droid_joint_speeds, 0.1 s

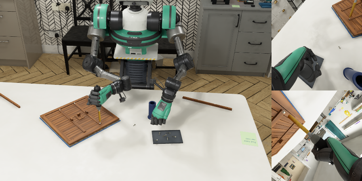R joints 53 7 -53 73 -46 -102 -13, 605 -203 177, -2 -100 -4, 99 -1 -16, 0, tips 36 65 102, 20 37 69, 6 35 70, -9 30 67, -21 28 66. L joints 60 18 -29 60 48 -86 -11, 621 163 73, -34 1 -94, -82 50 29, 5, tips 18 -32 107, 18 -62 108, 6 -43 74, -10 -40 66, -22 -39 60. Torso joints 231. Base. Camera 1854 163 1027, -84 -8 -53, -9 100 0

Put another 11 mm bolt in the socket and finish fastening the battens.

[0.00, 0.00, 0.00, 0.00, 0.00, 0.00, 0.00, 1.00, 0.000, 0.000, 0.000, 0.000, 0.000, 0.000, -0.011, 0.000, 0.001, 0.000, 0.000, 0.000, 0.000, 0.000, 0.000, -0.09, 0.04, 0.09, -0.07, 0.27, 0.25, -0.78, 0.95, 0.000, 0.000, 0.000, 0.000, 0.000, 0.000, 0.000, 0.000, 0.000, 0.000, 0.000, 0.000, 0.000, 0.000, 0.000, -0.001, 0.000, 0.000, 0.00]
